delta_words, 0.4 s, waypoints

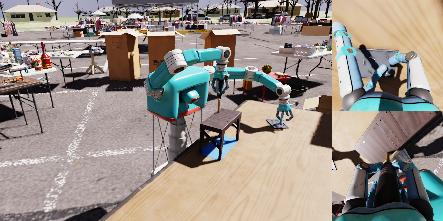R 296 403 1256, 0 100 -1, -81 1 58, 28, tips 0 -20 122, 20 0 123, 0 21 122, -20 0 122. L 796 681 1430, 15 98 -12, 77 -19 -61, 10, tips 0 12 111, 94 0 110, 0 -12 111, -95 0 110. Base. Camera 722, -1 38 93, 100 2 0

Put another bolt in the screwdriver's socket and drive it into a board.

R up 3 tipaway 0 close 15t501523487i468497480m507469480r527497483 L right 0 open 1t500500500i502500498m500500500r498500498
